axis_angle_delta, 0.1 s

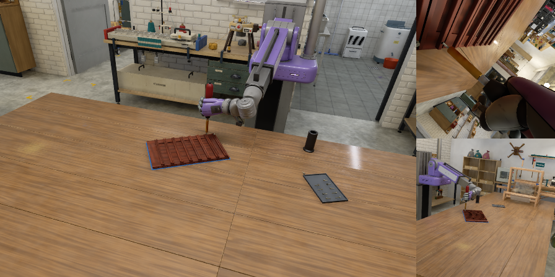R 512 -268 142, -77 -63 -9, 63 -75 -20, 0, tips 36 64 103, 19 31 74, 5 29 74, -8 26 68, -20 28 66. Base. Camera 1623 38 663, -83 -20 -52, -27 96 5

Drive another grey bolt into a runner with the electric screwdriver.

position: 0.3 0.0 0.3; rotation: 0.64 -0.76 -0.05 0.3; thumb: -0.2 0.1 -0.1; index: 0.1 -0.1 -0.4; middle: 0.0 0.0 0.0; ring: 0.0 0.0 -0.2; little: 0.2 0.1 -1.4
base: 0.0 0.0 0.0
